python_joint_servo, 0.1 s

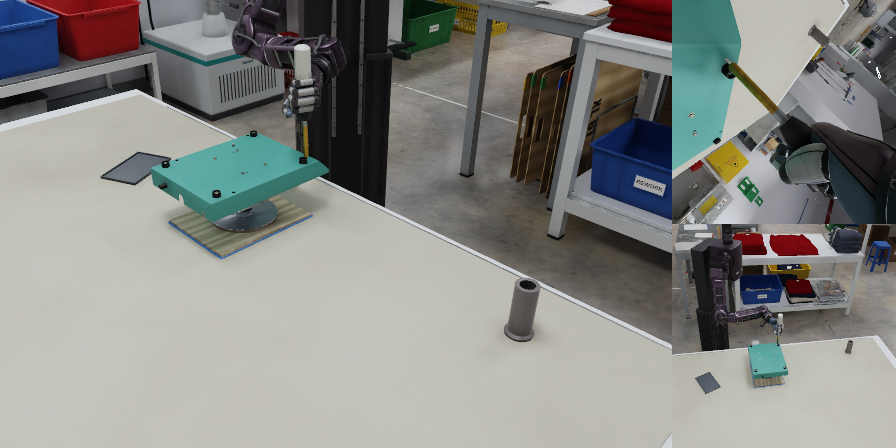R joints 5 24 -25 107 -51 -66 -21, 498 -291 258, 33 -94 -7, 93 34 -18, 0, tips 29 54 86, 17 32 57, 5 30 57, -8 27 53, -19 26 51. Torso joints 817. Base. Camera 1664 -489 705, -83 22 -51, 25 97 1
arm.servo_j([0.081, 0.415, -0.437, 1.866, -0.896, -1.150, -0.370])
arm.gripper.move(0.000)
arm.move_thumb(0.029, 0.054, 0.086)
arm.move_index(0.017, 0.032, 0.057)
arm.move_middle(0.005, 0.030, 0.057)
arm.move_ring(-0.008, 0.027, 0.053)
arm.move_little(-0.019, 0.026, 0.051)
torso.move(0.817)
base.move(0.000, 0.000, 0.000)

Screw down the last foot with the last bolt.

arm.servo_j([0.068, 0.453, -0.440, 1.885, -0.859, -1.101, -0.370])
arm.move_thumb(0.029, 0.056, 0.085)
arm.move_index(0.017, 0.039, 0.048)
arm.move_middle(0.004, 0.040, 0.050)
arm.move_ring(-0.010, 0.038, 0.046)
arm.move_little(-0.019, 0.035, 0.040)
